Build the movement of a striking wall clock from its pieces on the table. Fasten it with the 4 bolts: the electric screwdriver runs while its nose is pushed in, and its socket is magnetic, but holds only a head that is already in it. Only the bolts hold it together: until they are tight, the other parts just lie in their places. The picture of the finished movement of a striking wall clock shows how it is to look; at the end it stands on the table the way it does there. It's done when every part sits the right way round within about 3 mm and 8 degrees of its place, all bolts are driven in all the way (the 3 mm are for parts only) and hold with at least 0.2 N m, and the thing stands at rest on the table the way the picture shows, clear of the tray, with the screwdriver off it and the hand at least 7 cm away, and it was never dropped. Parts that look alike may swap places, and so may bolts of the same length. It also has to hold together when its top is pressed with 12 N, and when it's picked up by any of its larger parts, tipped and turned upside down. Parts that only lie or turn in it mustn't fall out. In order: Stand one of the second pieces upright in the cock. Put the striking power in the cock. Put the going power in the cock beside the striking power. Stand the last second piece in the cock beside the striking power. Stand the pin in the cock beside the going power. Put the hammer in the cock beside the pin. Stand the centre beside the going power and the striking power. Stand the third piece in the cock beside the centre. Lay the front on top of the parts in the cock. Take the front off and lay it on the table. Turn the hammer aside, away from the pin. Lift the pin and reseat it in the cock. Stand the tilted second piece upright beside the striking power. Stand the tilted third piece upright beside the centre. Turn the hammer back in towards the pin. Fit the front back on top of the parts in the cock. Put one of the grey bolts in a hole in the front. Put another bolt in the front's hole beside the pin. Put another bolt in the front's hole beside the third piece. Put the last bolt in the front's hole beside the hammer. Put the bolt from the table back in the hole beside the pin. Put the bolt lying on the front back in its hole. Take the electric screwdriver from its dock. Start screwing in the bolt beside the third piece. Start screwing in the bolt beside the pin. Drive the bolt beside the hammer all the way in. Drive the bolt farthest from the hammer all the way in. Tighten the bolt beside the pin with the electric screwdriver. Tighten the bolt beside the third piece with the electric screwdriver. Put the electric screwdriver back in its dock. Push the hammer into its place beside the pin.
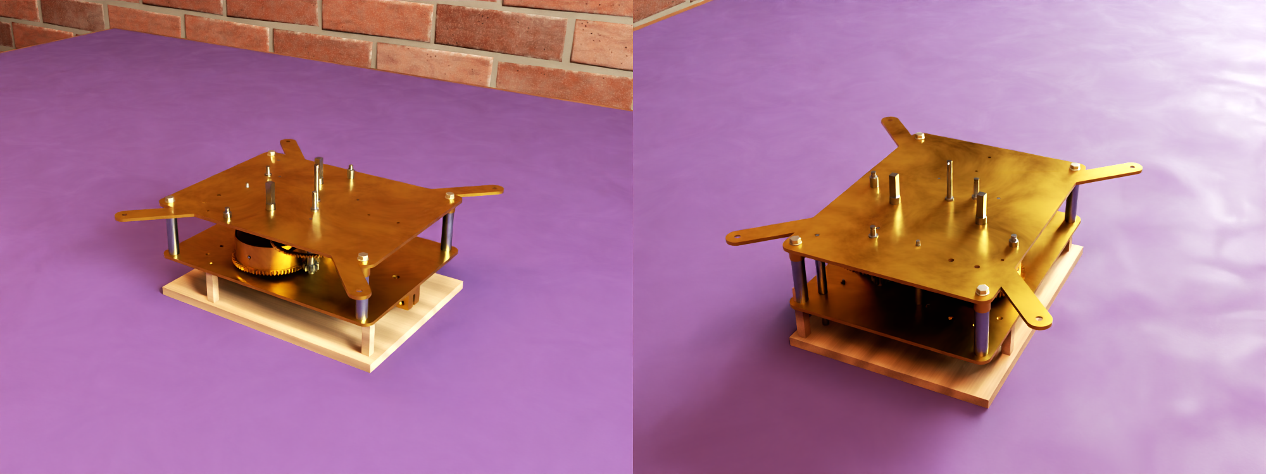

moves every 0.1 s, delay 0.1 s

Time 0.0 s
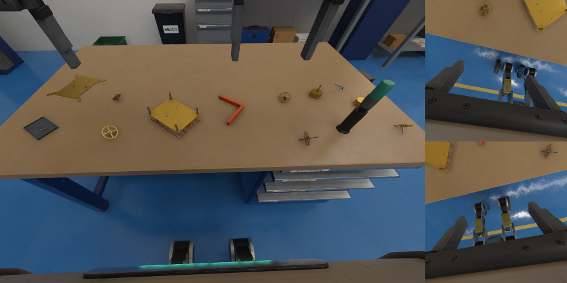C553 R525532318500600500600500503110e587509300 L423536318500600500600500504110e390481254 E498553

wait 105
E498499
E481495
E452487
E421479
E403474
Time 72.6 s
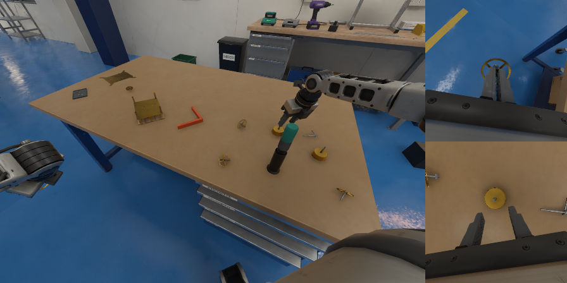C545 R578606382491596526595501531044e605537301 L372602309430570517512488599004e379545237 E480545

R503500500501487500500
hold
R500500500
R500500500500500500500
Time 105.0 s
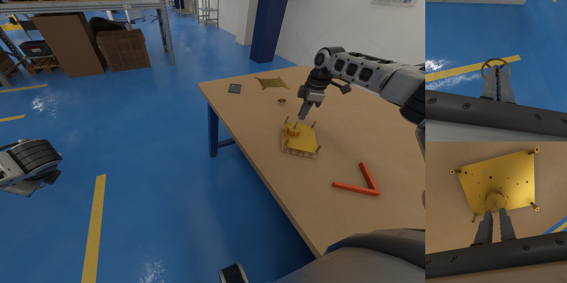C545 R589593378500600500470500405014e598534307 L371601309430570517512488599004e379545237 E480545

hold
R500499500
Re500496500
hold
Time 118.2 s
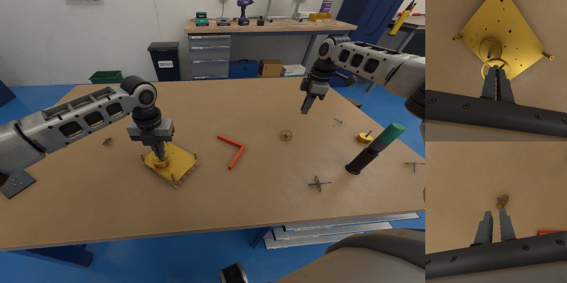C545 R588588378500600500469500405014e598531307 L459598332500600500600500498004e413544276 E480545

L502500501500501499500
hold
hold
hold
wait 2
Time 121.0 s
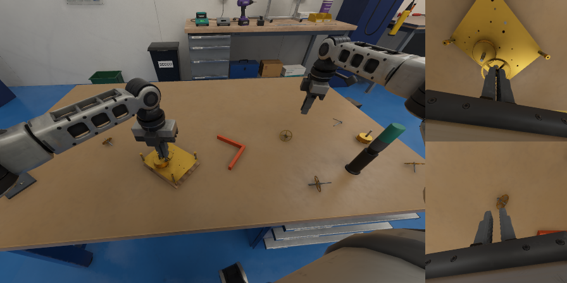C545 R589588378500600500469500405014e598531307 L461601333501600500600499494004e415546276 E480545

L500517499
L499513499
L498508500
hold
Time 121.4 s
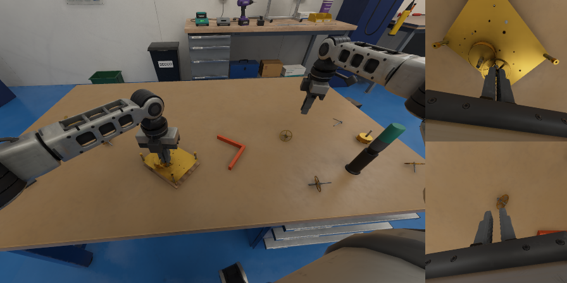C545 R589588378500600500469500405014e598531307 L461607332501600500600499494004e416549276 E480545

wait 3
L500500500
L500501500
L500502501
L500504501
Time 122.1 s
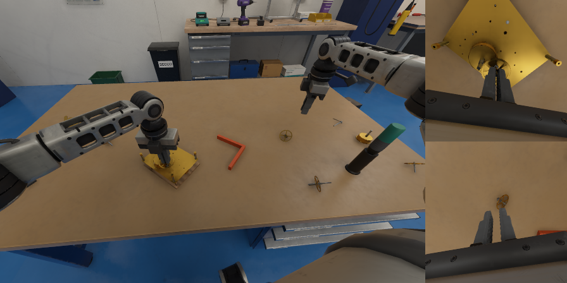C545 R589588378500600500469500405014e598531307 L461608332501600500600499494004e416549276 E480545

L500504501
L500504500
hold
hold
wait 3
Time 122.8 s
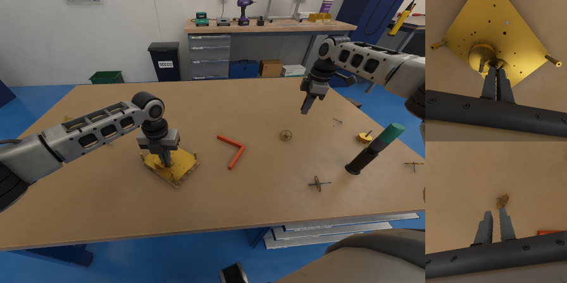C545 R588588378500600500469500405014e598531307 L461608333501600500600499494004e416550276 E480545

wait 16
L499502500
L499500500
L499500501
hold
hold
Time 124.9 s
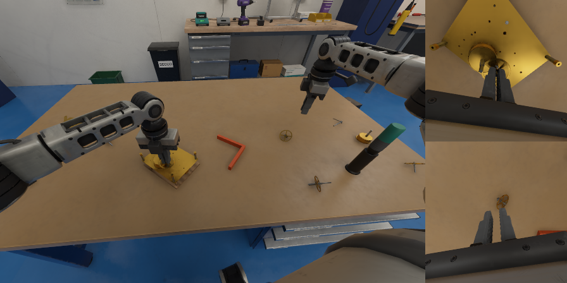C545 R589588378500600500469500405014e598531307 L461608333501600500600499494004e416550276 E480545

L499502500
L499503500
L499504500
hold
L498504500500500500500
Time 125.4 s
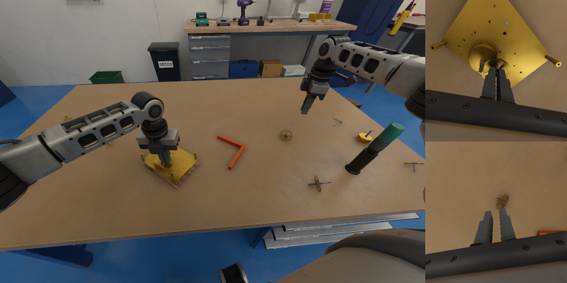C545 R588588378500600500469500405014e598531307 L461608333501600500600499494004e416550276 E480545

hold
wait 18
L499502500
L499500500
Le499496501
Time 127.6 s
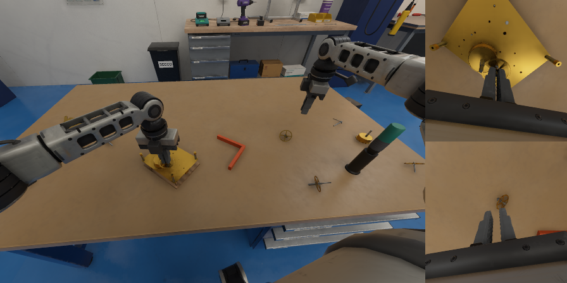C545 R588588378500600500469500405014e598531307 L461608333501600500600499494004e416550276 E480545

L499499501
L499500501
L499502501
L499503500
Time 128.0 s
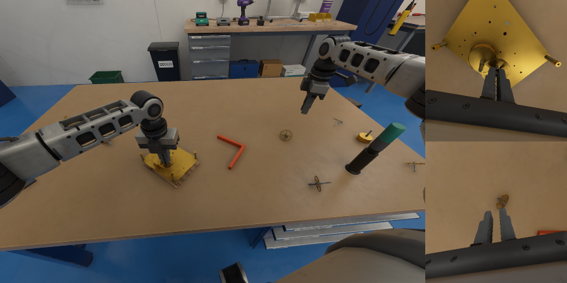C545 R588588378500600500469500405014e598531307 L461608333501600500600499494004e416549276 E480545

L499504500
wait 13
L498503501
hold
hold
hold
hold
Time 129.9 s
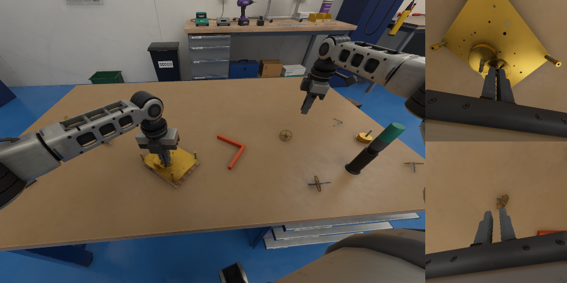C545 R588588378500600500469500405014e598531307 L461608333502600500600498494004e416549276 E480545

L499501501
L499499502
hold
L498500501
L498502500
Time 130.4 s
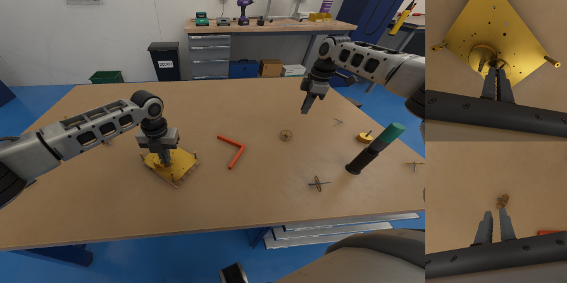C545 R588588378500600500469500405014e598531307 L461607333501600500600499494004e416549276 E480545

L499503499
L499504500
L499504500
hold
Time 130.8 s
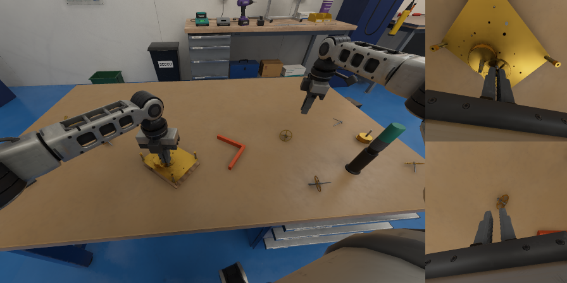C545 R588588378500600500469500405014e598531307 L461608333501600500600499494004e416549276 E480545

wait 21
L499501500
L500498499
L500491500
L500484500
L501479500
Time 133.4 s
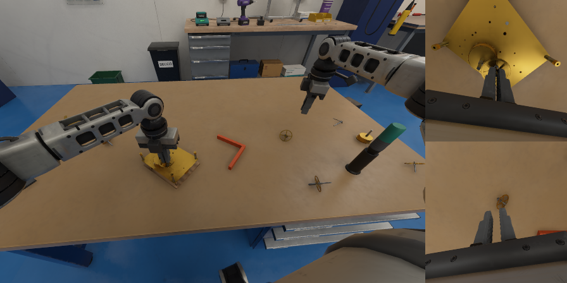C545 R589588378500600500469500405014e598531307 L461606333501600500600499494004e416548276 E480545

L501479500
L501487500
hold
hold
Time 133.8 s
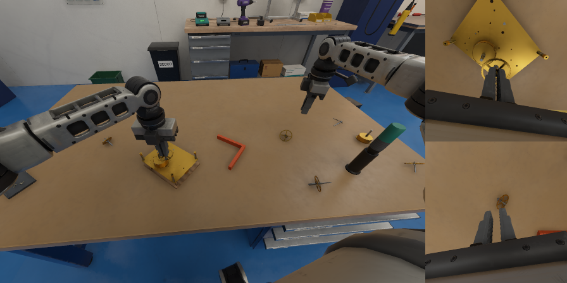C545 R588588378500600500469500405014e598531307 L461598333501600500600499494004e415545277 E480545

hold
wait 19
R499500500 L499499499
R487501497500497500500 L490496494
R472502492500492500500 L479492487
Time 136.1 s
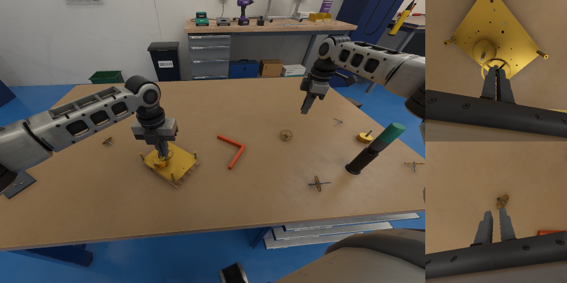C545 R588588378500600500469500405014e598531307 L460598332501600500600499494004e415545277 E480545

R461502487500489500500 L469490482
R456502484500488500500 L464489478e465493478
R452502483500487500500e498499502 L461488475
R450501482500486500504 L459488474
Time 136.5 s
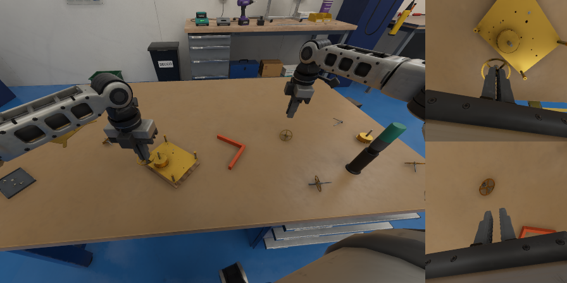C545 R570589372501600500486500401014e599531306 L447593324501600501600499494004e402543269 E480545

R450502482499486501500 L459487473
R451505483499486501497 L461488473
R450506484500486500500 L462487473
R449505484500487500500 L461486472
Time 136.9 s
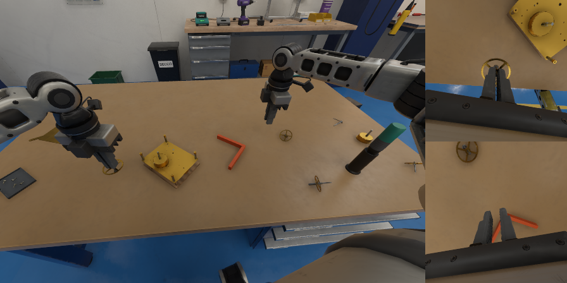C545 R549590365501600500507500400015e596532309 L429588312501600500600499494004e388540255 E480545

R450504484500487500500e477500514 L461486473
R450504485499486500500 L461487476
R451504486499486501500 L461488477
R452504486500487501500 L461489477
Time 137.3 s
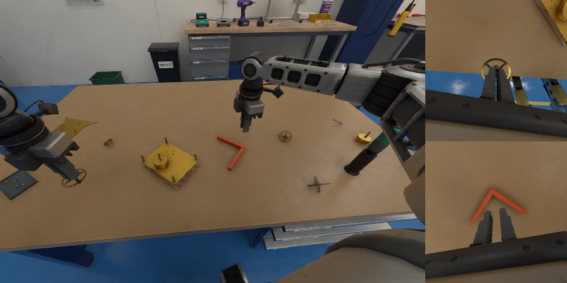C545 R526594358501600499528499404015e586535315 L412584301501600500600499494004e379538239 E480545

R452502485500487500500e469500512 L466489479
R451502485500486500500 L473490482
R451502486500486500500 L484494489
R451503485500486500500 L494497496
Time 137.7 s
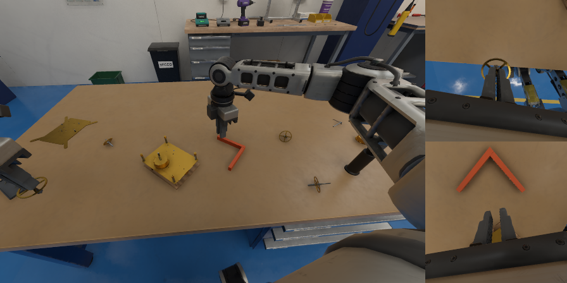C545 R505595351501600499547499412015e572535321 L398579292501600500600499494004e374535226 E480545

R450503485500487500500
R449503485500487501500e457500504
R449502486500486501500
R451501487500486500500
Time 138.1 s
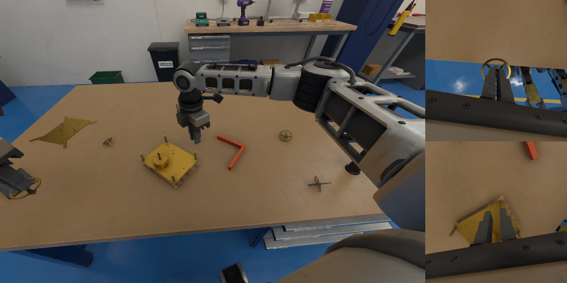C545 R483595345501600499564499423015e553535323 L398577292501600500600499494004e374534224 E480545

R452502486500487500500
R453503486500487500504
R458503488500488501500 L500501500
R465502490500490501497
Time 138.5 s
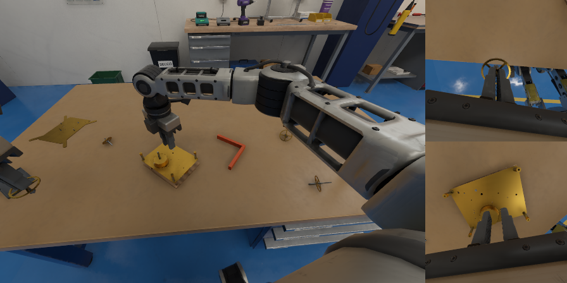C545 R462596339502600499578498438019e533536321 L398577292501600500600499494004e374534224 E480545

R478501495
R491501498501498500500e491496497
Le500496499
Re501499500
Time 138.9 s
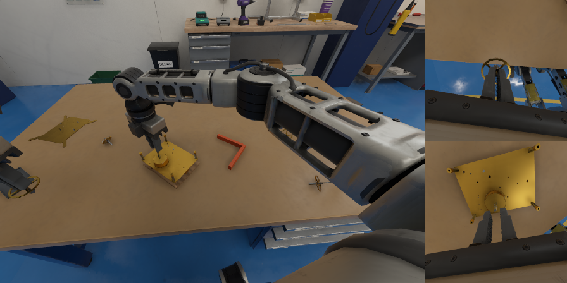C545 R454596337502600500583498444016e523536317 L398577292501600500600499494004e374534224 E480545

hold
R501501500
hold
hold
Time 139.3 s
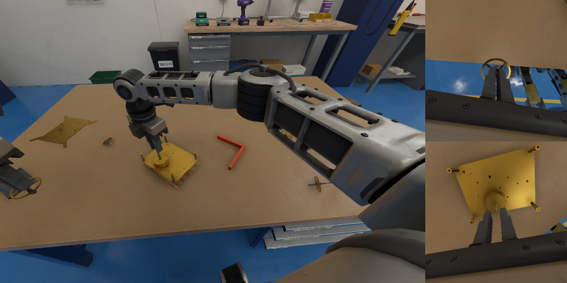C545 R454597337501600500583499444016e523536317 L398578292501600500600499494004e374535224 E480545

hold
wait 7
R500505500
R499512501
R499516501500499500500
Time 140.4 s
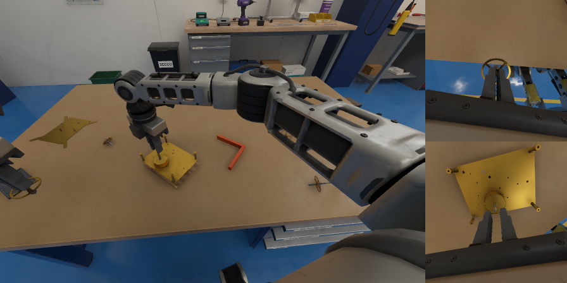C545 R454598337501600500583499444016e523537317 L398578292501600500600499494004e374535224 E480545

R500516500
R500511499
R500504499
R500501500
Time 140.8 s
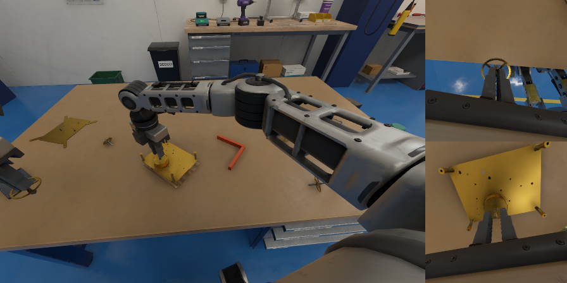C545 R454604337501600500583499444016e522540316 L398578292501600500600499494004e374535224 E480545

hold
R500500500500500500484
hold
hold
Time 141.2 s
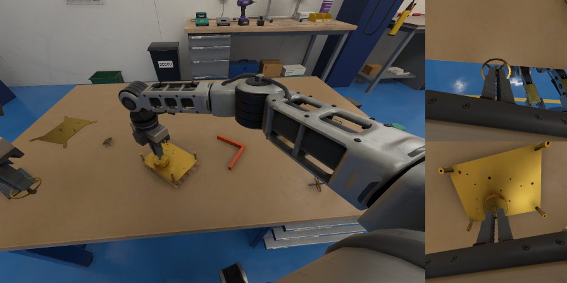C545 R454604337501600500583499444004e522540316 L398578292501600500600499494004e374535224 E480545

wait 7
R501499500
R501494499
R501487499
R500482499
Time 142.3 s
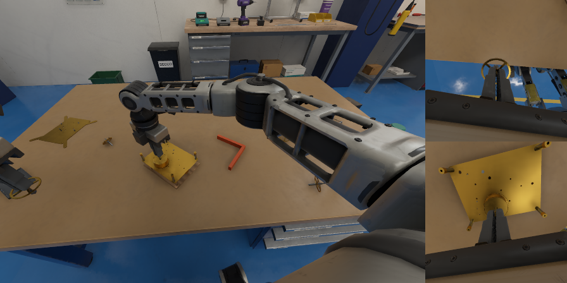C545 R454603337501600500583499444004e523540316 L398578292501600500600499494004e374535224 E480545

R500481500
R500487500
hold
hold
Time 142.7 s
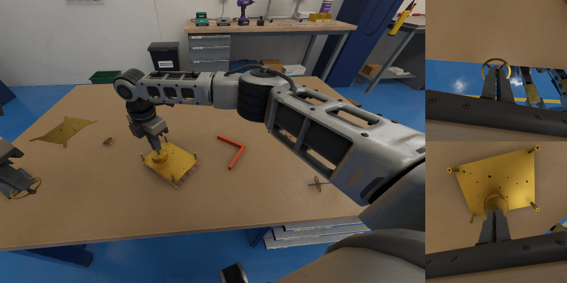C545 R454596337501600500583499444004e523537317 L398578292501600500600499494004e374535224 E480545

hold
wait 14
R502499503
R509498514
R516497525500501501500
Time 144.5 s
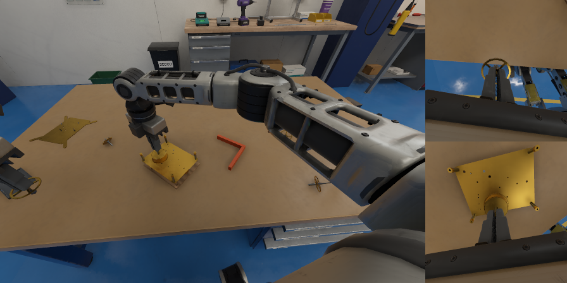C545 R455596337501600500583499444004e523537317 L398578292501600500600499494004e374535224 E480545

R519497529
R517497525
R509498514
R503499504
